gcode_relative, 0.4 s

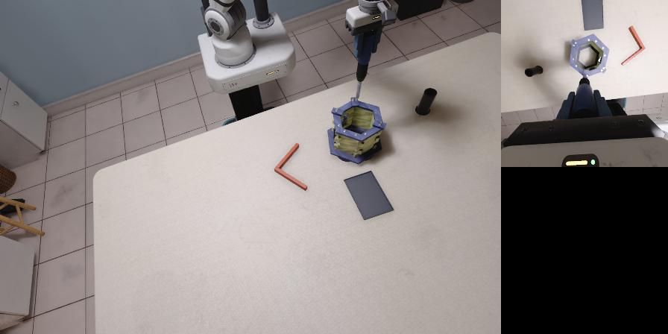R 432 329 339, 4 -1 -100, 1 -100 1, 34. Base. Camera 1062 -42 937, -53 -2 -85, 23 96 -17

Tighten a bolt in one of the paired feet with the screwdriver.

G91 G1 X-0.1 Y-2.0 Z-0.1 A0.3 B0.4 C-0.2 S19.7
